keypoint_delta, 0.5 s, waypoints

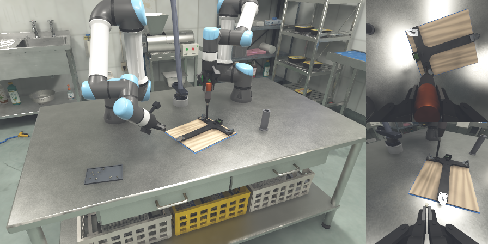R -101 607 1058, 47 66 59, 80 -4 -59, 2. L 134 485 1279, 0 100 0, -94 0 -35, 35. Camera 700, 0 48 88, 100 0 0

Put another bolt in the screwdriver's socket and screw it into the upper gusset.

R510507513515482505507483509 L500501500533500513468500488
